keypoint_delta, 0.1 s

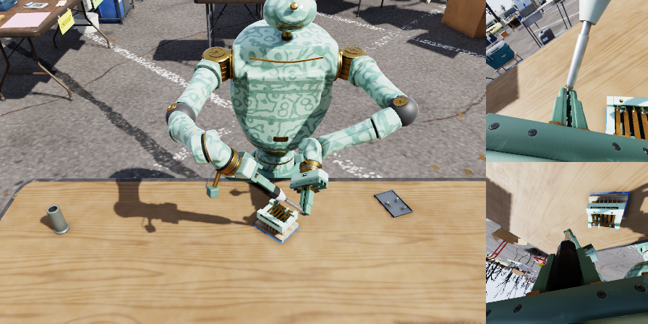R 58 678 732, 69 71 11, -61 50 62, 33. L 183 799 759, -19 40 -90, -69 60 42, 4. Base. Camera 1695, 0 63 78, 100 0 0

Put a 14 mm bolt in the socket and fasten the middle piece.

R501500500480516523520483481 L496498498509501499502506503
